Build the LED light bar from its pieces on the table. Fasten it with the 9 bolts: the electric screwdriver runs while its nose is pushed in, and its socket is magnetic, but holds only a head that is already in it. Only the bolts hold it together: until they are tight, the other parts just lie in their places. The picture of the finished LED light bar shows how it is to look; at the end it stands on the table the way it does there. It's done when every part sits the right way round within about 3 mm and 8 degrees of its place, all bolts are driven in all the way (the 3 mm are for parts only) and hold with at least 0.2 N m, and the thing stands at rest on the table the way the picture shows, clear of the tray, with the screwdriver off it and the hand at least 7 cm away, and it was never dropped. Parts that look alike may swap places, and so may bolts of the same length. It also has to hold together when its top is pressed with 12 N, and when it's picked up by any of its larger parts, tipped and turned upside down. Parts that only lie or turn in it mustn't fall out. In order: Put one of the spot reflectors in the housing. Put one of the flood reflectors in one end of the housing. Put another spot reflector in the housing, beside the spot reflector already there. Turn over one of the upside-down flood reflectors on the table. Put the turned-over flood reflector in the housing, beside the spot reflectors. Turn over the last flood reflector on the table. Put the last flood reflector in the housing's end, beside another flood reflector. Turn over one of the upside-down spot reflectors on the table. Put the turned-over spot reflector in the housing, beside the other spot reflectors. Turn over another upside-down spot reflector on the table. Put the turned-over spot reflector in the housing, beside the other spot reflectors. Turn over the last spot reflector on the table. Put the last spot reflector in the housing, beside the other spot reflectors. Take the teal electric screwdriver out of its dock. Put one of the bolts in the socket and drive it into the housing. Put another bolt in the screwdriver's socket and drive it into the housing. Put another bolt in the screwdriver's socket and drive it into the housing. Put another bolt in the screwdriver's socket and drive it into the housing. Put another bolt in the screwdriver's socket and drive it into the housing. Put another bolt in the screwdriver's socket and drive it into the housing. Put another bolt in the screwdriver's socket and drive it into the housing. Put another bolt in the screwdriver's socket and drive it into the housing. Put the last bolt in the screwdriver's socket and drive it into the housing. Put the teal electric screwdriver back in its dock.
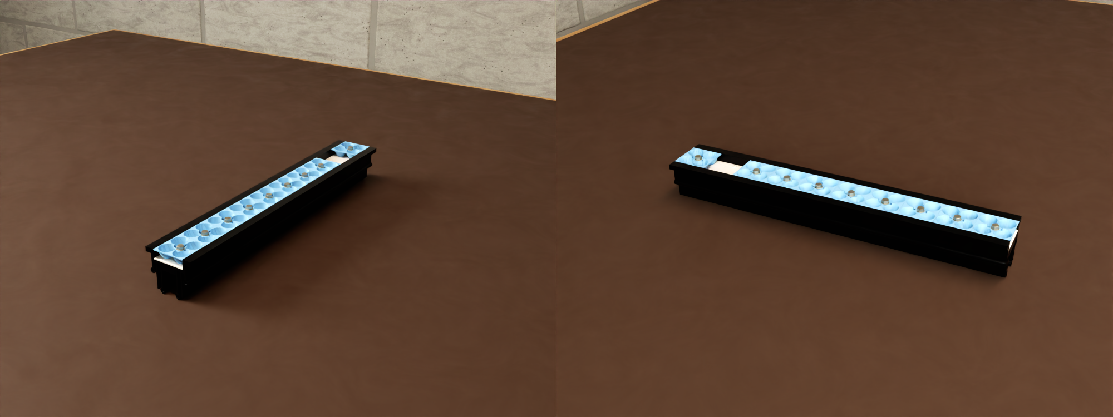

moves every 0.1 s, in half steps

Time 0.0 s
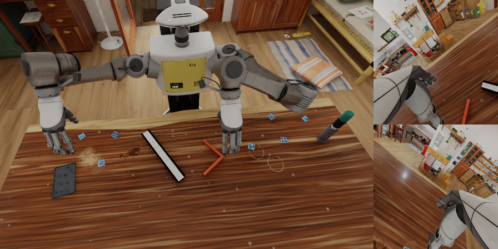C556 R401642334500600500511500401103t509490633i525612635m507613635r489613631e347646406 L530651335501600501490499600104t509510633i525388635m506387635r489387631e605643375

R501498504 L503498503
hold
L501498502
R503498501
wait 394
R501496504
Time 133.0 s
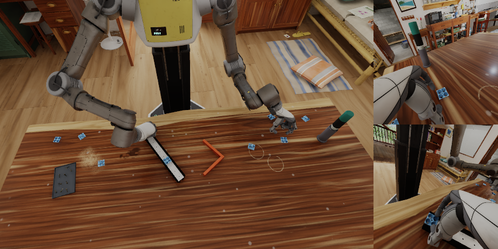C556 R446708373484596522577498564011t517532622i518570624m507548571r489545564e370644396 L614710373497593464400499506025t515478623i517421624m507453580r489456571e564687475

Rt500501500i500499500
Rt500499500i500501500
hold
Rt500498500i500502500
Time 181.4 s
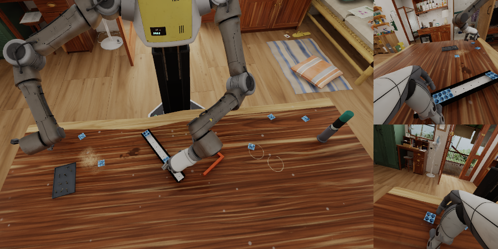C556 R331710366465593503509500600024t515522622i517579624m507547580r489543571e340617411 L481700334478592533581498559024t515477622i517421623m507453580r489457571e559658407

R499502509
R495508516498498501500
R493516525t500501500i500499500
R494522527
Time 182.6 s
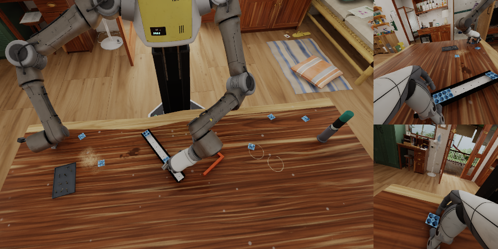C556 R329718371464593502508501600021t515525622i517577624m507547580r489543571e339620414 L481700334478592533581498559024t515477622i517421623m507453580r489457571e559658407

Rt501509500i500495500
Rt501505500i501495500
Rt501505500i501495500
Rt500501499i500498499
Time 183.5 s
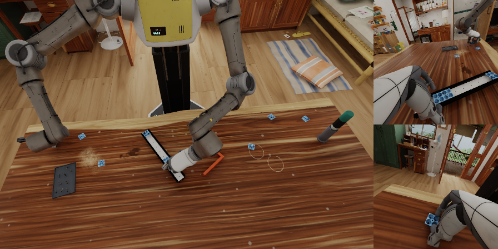C556 R329717371464593502508501600011t517531622i518570623m507547576r489543568e339619414 L481700334478592533581498559024t515477622i517421623m507453580r489457571e558658407

R501490502i500497500m500500497r500500497
R501486502m500500497r500501498
R501476502r500501498
R501472502t500503500
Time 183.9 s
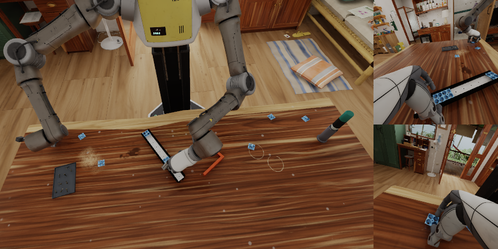C556 R329715371464593502508501600010t517532622i518570624m507547572r489544564e338618415 L481700334478592533581498559024t515477622i517421623m507453580r489457571e559658407

R501480504i501497499r500501499
R501492504
Rt500504499i501496499
Rt500504499
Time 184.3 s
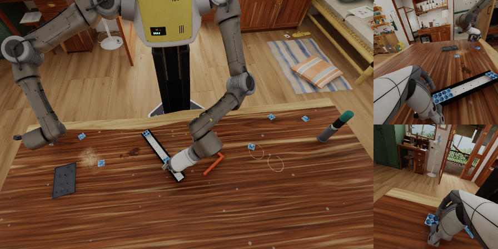C556 R329713371464593502508501600010t517532622i518570624m507547572r489545563e337616415 L481700334478592533581498559024t515477622i517421623m507453580r489457571e559658407

Rt500504499
Rt500504499
Rt500504499
Rt500504499
Rt500504499
Rt500504499
Rt500504499
Rt500504499
Rt500504499
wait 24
R503496501 L503498503
R509488501 L514496506500498500500
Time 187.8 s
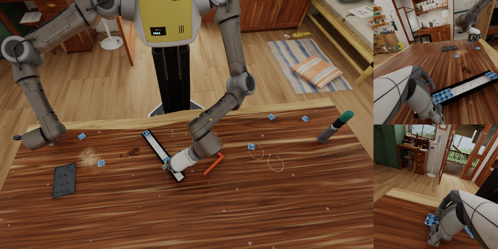C556 R329713371464593503508501600010t517532622i518570624m507547572r489545563e338616415 L481700334478592533581498559024t515477622i517421623m507453580r489457571e559658407

R518478498501502502500 L530496509503496501500
R539460492501506502500 L557496520503490503500
R563446486500510500500 L584496526503486503500
R581442483502514499500 L600496531503486503500
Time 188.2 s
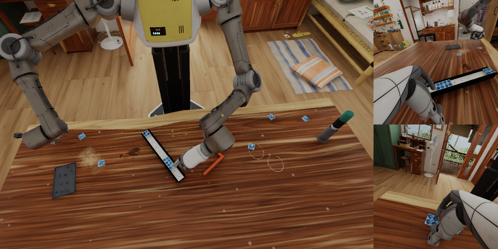C556 R338704369464593504513501599010t517532622i518570624m507547572r489545563e338613414 L495700338474591533576498565024t515477622i517421623m507453580r489457571e568660413

R589450484502516499500 L604496530506486505500
R596466480501516497500 L604498530506484505500
R600482479501518497500e534498449 L603498528506484505500
R602492478501518497500 L604498530506484505500
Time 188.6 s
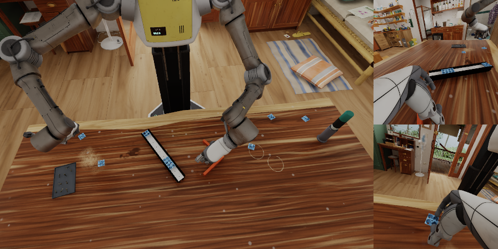C556 R358698365465593509525500597010t517532622i518570624m507547572r489545563e342612407 L516699344467589532568498574024t515477622i517421623m507453580r489457571e582662425

R602494478502518499500 L604500530506484505500
R607496481502518499500e546520454 L605500532506484505500
R610498482499520498500 L605500534506484505500
R607498481499520498500 L603500534504486505500
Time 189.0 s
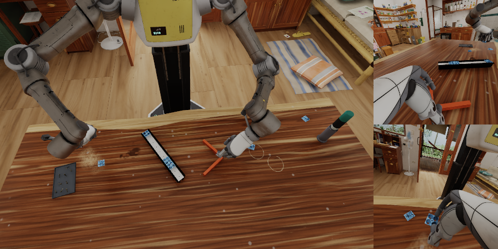C556 R380698361467593514538499593010t517532622i518570624m507547572r489545563e350615398 L538699350460587531558498581024t515477622i517421623m507453580r489457571e594661438

R605498481501518497500 L603502533504486505500
R605498479501518497500 L602502531506484505500
R603500480499518498500e554518460 L602502531506484505500
R601502481499518498500 L601510533503484503500
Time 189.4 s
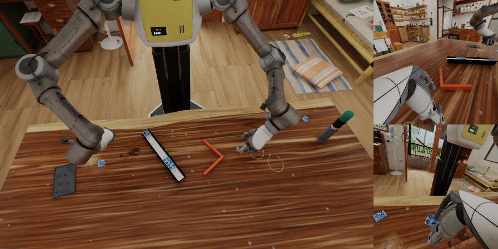C556 R400698357470593519548498588010t517532622i518570624m507547572r489545563e361620390 L556700355455584529550497587024t515477622i517421623m507453580r489457571e603658450

R601500483499516498500 L598518532503486503500
R601500483499518498500 L593532529504486505500
R599500481499518498500 L585542523502488506500
R598502477499518498500 L565536519501490502500
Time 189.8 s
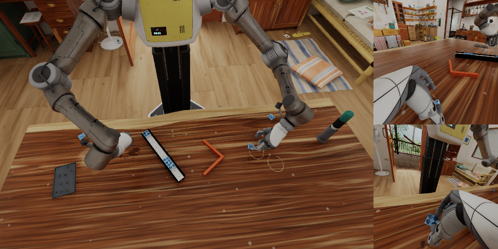C556 R421698353472593523559498581010t517532622i518570624m507547572r489545563e373624383 L576706361449582525541498591024t515477622i517421623m507453580r489457571e607657458

R598502477499518498500e568512470 L542522514502494499500
R596500480499518498500 L519510509502496499500
R596500480497518499500
R599504481497518497500 L498496501
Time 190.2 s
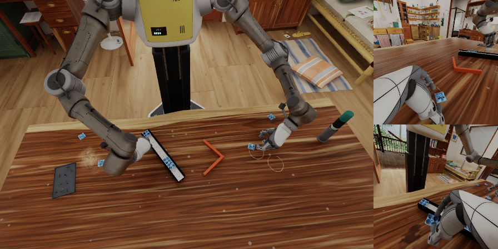C556 R445699348476593527570497571010t517532622i518570624m507547572r489545563e387626378 L582709362448582524538497593024t515477622i517421623m507453580r489457571e608657460

R599508481499516496500 L498496501
R595518482499516498500
R591524482497516499500
R569520486497512499500
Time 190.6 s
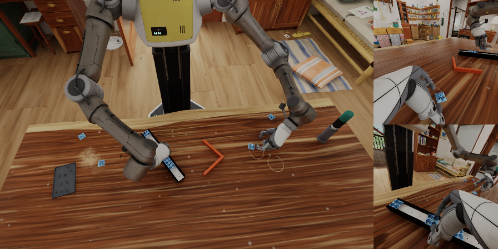C556 R465703344480593530578496563010t517532622i518570624m507547572r489545563e403630375 L582709362448582524538497593024t515477622i517421623m507453580r489457571e608656460

R544512494497508499500
R518506498
R504500501
hold
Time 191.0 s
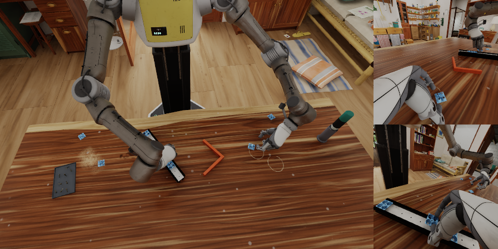C556 R470704343481594529579497561010t517532622i518570624m507547572r489545563e409632374 L582709362448582524538497593024t515477622i517421623m507453580r489457571e608656460

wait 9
Rt501504499
hold
hold
Ri500495498
hold
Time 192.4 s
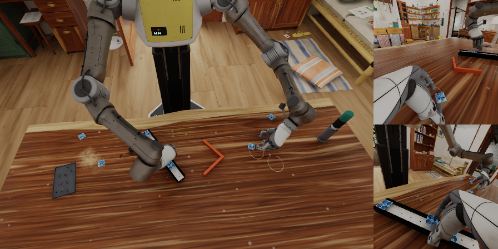C556 R470704343481594529579497561010t517532622i518570624m507547572r489545563e409632374 L582709362448582524538497593024t515477622i517421623m507453580r489457571e608656460

Rt501504499
hold
hold
Rt501504499
Rt501504499
Rt501504499
Rt501504499
Rt501504499
Rt501504499
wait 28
R497500503
R497504503499500498500
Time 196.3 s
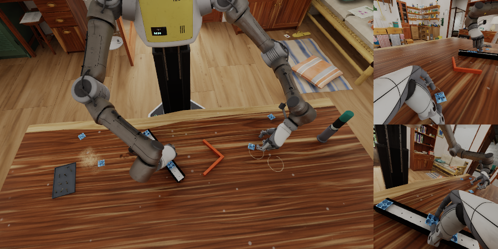C556 R470704343482594529579497561010t517532622i518570624m507547572r489545563e409632374 L582709362448582524538497593024t515477622i517421623m507453580r489457571e608656460

R497510503499502496500
R497514503497502497500
R495516504
R497512503499500498500
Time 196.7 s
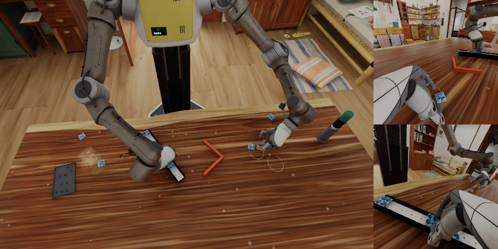C556 R469708343483594528580496560010t517532622i518570624m507547572r489545563e408633375 L582709362448582524538497593024t515477622i517421623m507453580r489457571e608656460

R499506503499500498500
R498502501
hold
hold
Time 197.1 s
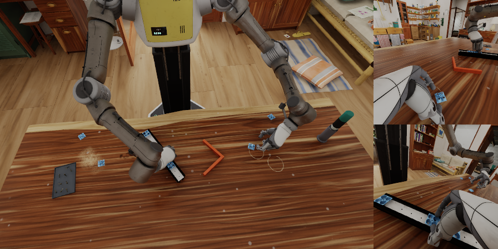C556 R469709343484595528580496560010t517532622i518570624m507547572r489545563e409634376 L582709362448582524538497593024t515477622i517421623m507453580r489457571e608656460

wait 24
Rt500503499
hold
hold
hold
hold
hold
hold
hold
hold
hold
hold
hold
hold
hold
hold
hold
hold
Ri501495498
hold
hold
hold
hold
hold
hold
hold
hold
hold
hold
hold
hold
hold
hold
hold
hold
hold
hold
hold
R497498505500498500500
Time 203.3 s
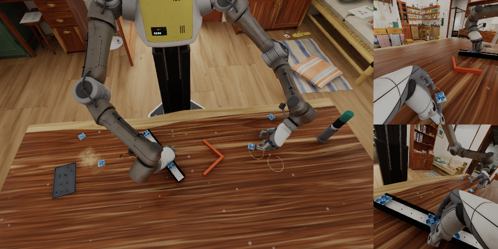C556 R469709343484595528580496560010t517532622i518570624m507547572r489545563e409634376 L582709362448582524538497593024t515477622i517421623m507453580r489457571e608656460

R497498505499498503500
R497498505499498503500
R499498503498498501500
hold
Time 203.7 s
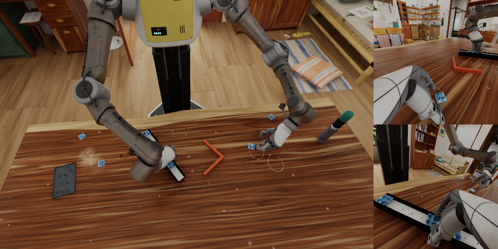C556 R469709343482595527579497561010t517532622i518569624m507547572r489545563e409634376 L582709362448582524538497593024t515477622i517421623m507453580r489457571e608656460

hold
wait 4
R497498503
hold
hold
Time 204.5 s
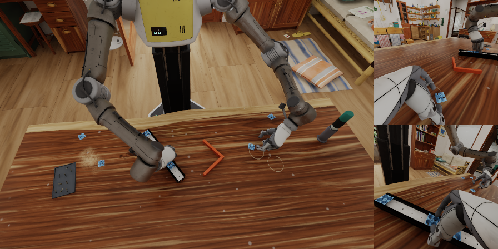C556 R469709343482595527579497562010t517532622i518569624m507547572r489545563e408634376 L582709362448582524538497593024t515477622i517421623m507453580r489457571e608656460

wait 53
Rt500503500i500497499
Rt500501500i500499500
Rt500499500i500501500
hold
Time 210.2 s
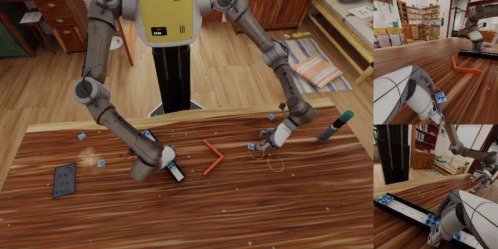C556 R469708343482595527579497562010t517532622i518570624m507547572r489545563e408634376 L582709362448582524538497593024t515477622i517421623m507453580r489457571e608656460

Rt500498500i500501500
Ri500502500
Rt499496500i499504500
Rt499495500
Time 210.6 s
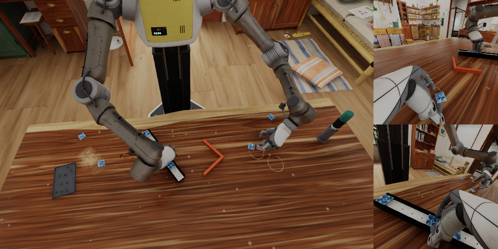C556 R469708343482595527579497562013t516530622i518572624m507547572r489545563e408634376 L582709362448582524538497593024t515477622i517421623m507453580r489457571e608656460

hold
Ri500501500
Rt499497500i500501500
R496494501i500501500m500500504r500499504
R496486499t500496500i500502500m500500506r500499505
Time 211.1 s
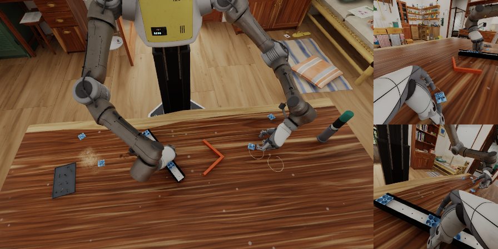C556 R469708343482595527579497562019t516526622i517575624m507547572r489545563e408634375 L582709362448582524538497593024t515477622i517421623m507453580r489457571e608656460

R492476496i500503500m500500506r500499505
R487468493t500499500m500500504r500499504
R485468492t500499500i500502500r500499503
R487474492
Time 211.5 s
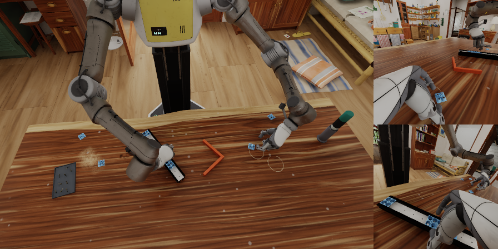C556 R467703342482595526579497562023t515523622i517578624m507547579r489544570e406631375 L582709362448582524538497593024t515477622i517421623m507453580r489457571e608656460

R493486498m500500501
hold
hold
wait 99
Lt500499500
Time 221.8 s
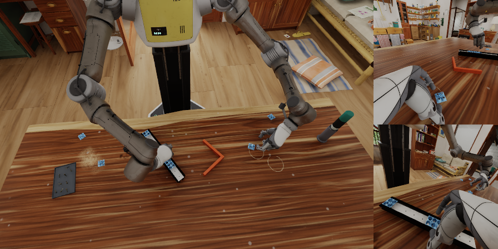C556 R466701341482595527579497562024t515522622i517578624m507547580r489543571e405630374 L582709362448582524538497593024t515477622i517421623m507453580r489457571e608656460

L494500502i500501500
L490502501t500495499i500505499m500500499r500500499
L482508497t501489498i501511497m500500497r500500497
L477512493t501483495i502517494m500500496
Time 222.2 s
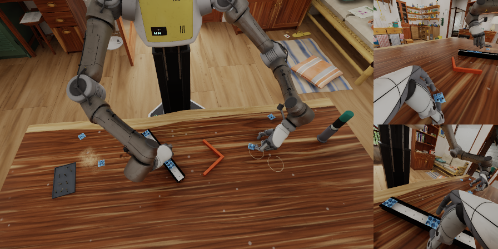C556 R466701341482595527579497562024t515522622i517578624m507547580r489543571e405630374 L580711362448582524538497593013t516470621i518429622m507453578r489456569e607657459

L475514493t502482495i503516494r500500497
L475514495t501483495i502515495m500500497r500500497
L480514496497500499500t500489498i501509498m500500497r500500497
L489514499t500489498i501509498m500500497r500500497
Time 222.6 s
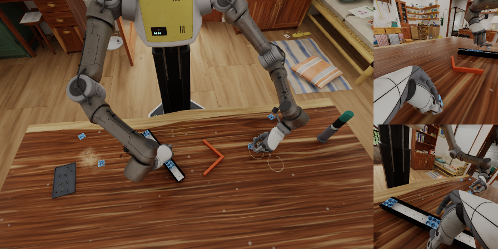C556 R466701341482595527579497562024t515522622i517578624m507547580r489543571e405630374 L575714360448582523538497593000t519455618i520443618m507453574r490456566e605660458

L496510501t500491498i501508498m500500497r500499497
L498506501t498508504i498493506m499500500r500500499
L498502501m499500507r500501506
Lr500501506
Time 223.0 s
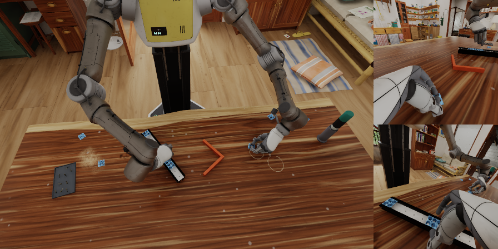C556 R466701341482595527579497562024t515522622i517578624m507547580r489543571e405630374 L575716360448582523538498593000t518461621i519437623m506453576r490457567e604660458

Lr500500506
Lm500500503
hold
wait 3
L497500503
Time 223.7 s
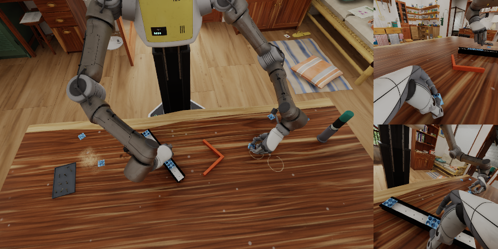C556 R466701341482595527579497562024t515522622i517578624m507547580r489543571e405630374 L575716360448582523538498593002t518462622i518435624m507454580r490457571e604660458

L497502503
L499504503
L498502501t500499500
L498502501t500496501
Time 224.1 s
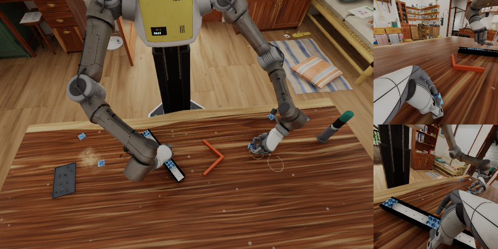C556 R466701341482595527579497562024t515522622i517578624m507547580r489543571e405630374 L575716360448582523538498593002t518462622i518435624m507454580r490457571e603661458

R498498501
hold
Lt501495500
Lt501494500
hold
Lt500497499i500503499
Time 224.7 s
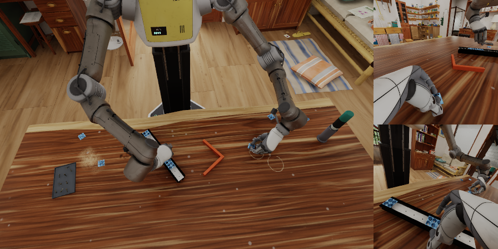C556 R466701341482595527579497562024t515522622i517578624m507547580r489543571e406630374 L575716360448582523538498593000t518459623i518435624m507454580r490457571e604660457

Lt500495497i501506497m500499498r500500499
Lt500494497i501507497m500500497r500500497
L498502501t501494498m500500496
Lt500495499m500500497r500500497
Lt500495499m500500497r500500497
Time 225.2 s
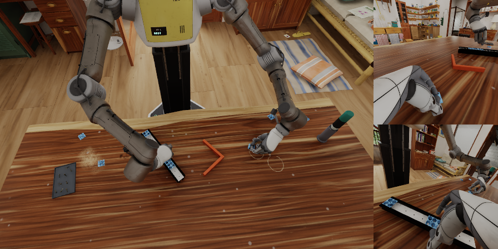C556 R466701341482595527579497562024t515522622i517578624m507547580r489543571e406630374 L575717360448582523538498593000t518458622i519439622m507453576r490457568e603661457

Lt501494498i501504498m500500497r500500497e491508492
Lt501493498i501505498m500500497r500500497
Lt500492497i501506497m500500497r500499497
L496498501t501492497i501507497m500500497
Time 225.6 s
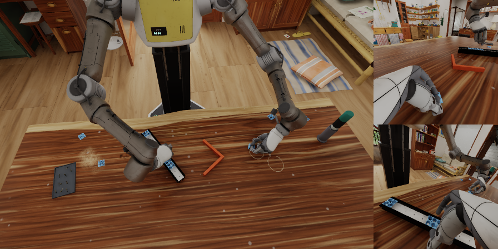C556 R466701341482595527579497562024t515522622i517578624m507547580r489543571e406630374 L575717360448582523538498593000t518458622i519439623m507453573r490456565e603661457

L496492501t501492497m500500497r500499498
L498488501t500492497m500499497r500499498
L498484501t500492497
L499486503t501492497r499499498
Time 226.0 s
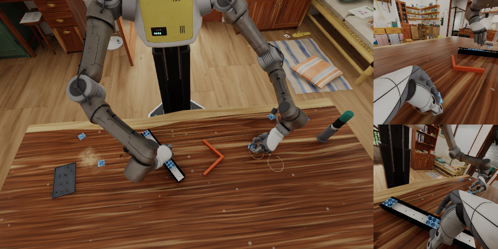C556 R466701341482595527579497562024t515522622i517578624m507547580r489543571e405630374 L575715360448582523538498593000t518457622i519439623m507452569r490455561e603661458

L499490503t501492497m500499499r499499499
Lt501492497
Lt501492497
Lt501492497r500499500
Lt501492497
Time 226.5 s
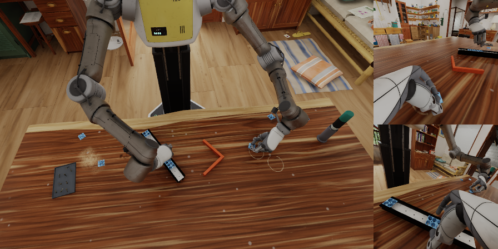C556 R466701341482595527579497562024t515522622i517578624m507547580r489543571e405630374 L575714360448582523538498593000t518457622i519438623m507451568r489454560e604661458

Lt501492497i502508496
Lt501492497
Lt500492497
Lt501492497i501508496
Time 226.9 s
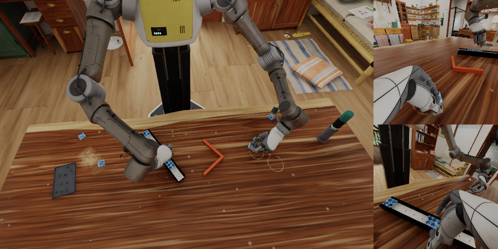C556 R466701341482595527579497562024t515522622i517578624m507547580r489543571e405630374 L575714360448582523538498593000t518457622i520439623m507451568r489453560e604661458

L497498503499502498500t501492497
L497496503498502494500t501492497
L497494503496500489500t501492496
L497494505495500485500t501492496
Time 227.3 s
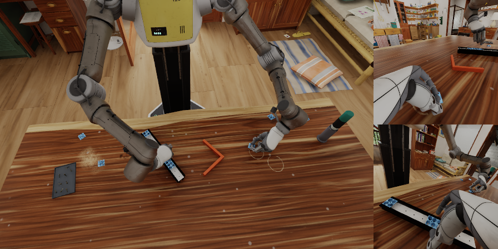C556 R466701341482595527579497562024t515522622i517578624m507547580r489543571e405630374 L575714360451584523538497592000t518457622i520439623m507451568r489453560e604660459

L495492506493500483500t501492496
L495492504492500482500t501492497
L495494504492500482500t501492497
L497496503494500481500t501492497
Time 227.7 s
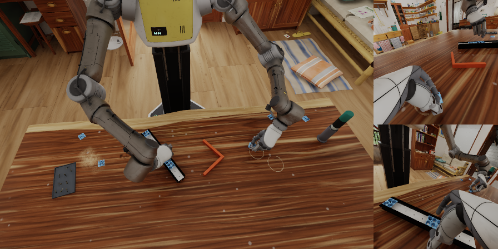C556 R466701341482595527579497562024t515522622i517578624m507547580r489543571e405630374 L575713361463591518538497592000t518457622i520439623m507451568r489453560e605660462

L497494503492502482500
L493494504492502482500
L494496506492500482500
L493496504492500482500
